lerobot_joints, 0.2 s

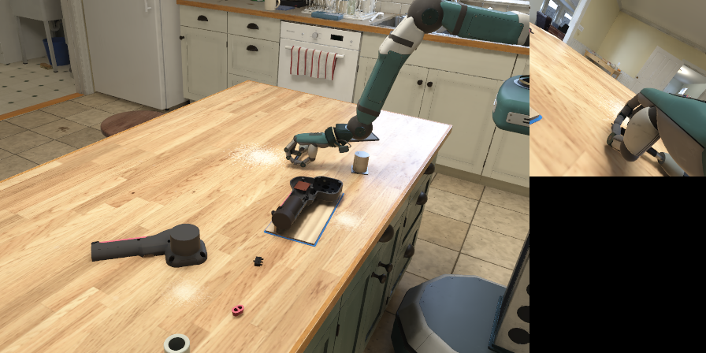R joints -23 74 91 -47 12, 658 273 11, 35 28 -89, 89 19 41, 0, tips 19 39 106, 19 51 108, 6 45 63. Torso joints 698. Base. Camera 85 1429 653, 44 -76 -47, -85 -52 4
{"j1.pos": -22.6, "j2.pos": 73.8, "j3.pos": 91.1, "j4.pos": -47.2, "j5.pos": 11.9, "grip.pos": 0, "thumb_x.pos": 18.9, "thumb_y.pos": 38.8, "thumb_z.pos": 106.1, "index_x.pos": 19.5, "index_y.pos": 51.2, "index_z.pos": 107.6, "middle_x.pos": 6.4, "middle_y.pos": 45.4, "middle_z.pos": 63.0, "t1.pos": 697.8, "forward.pos": 0.0, "left.pos": 0.0, "turn_left.pos": 0.0}

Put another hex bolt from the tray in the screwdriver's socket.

{"j1.pos": -22.6, "j2.pos": 74.1, "j3.pos": 91.3, "j4.pos": -48.8, "j5.pos": 11.9, "grip.pos": 0, "thumb_x.pos": 18.9, "thumb_y.pos": 43.5, "thumb_z.pos": 103.6, "index_x.pos": 20.6, "index_y.pos": 46.3, "index_z.pos": 104.6, "middle_x.pos": 6.4, "middle_y.pos": 45.5, "middle_z.pos": 63.0, "t1.pos": 697.8, "forward.pos": 0.0, "left.pos": 0.0, "turn_left.pos": 0.0}
